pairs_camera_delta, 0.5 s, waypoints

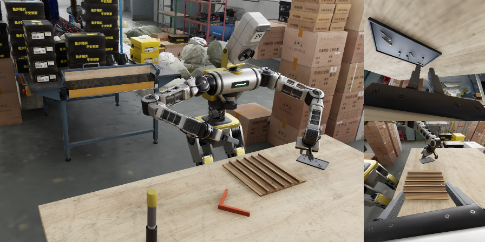R 199 80 1503, 75 28 59, 57 16 -80, 100. L 655 168 1836, 14 48 86, -95 -18 26, 20. Base. Camera 897, 5 -92 -39

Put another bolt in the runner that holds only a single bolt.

R: position x=+0 y=+0 z=+0 | L: position x=+9 y=+16 z=+18 rotation rx=+2.9 ry=+0.0 rz=-2.2
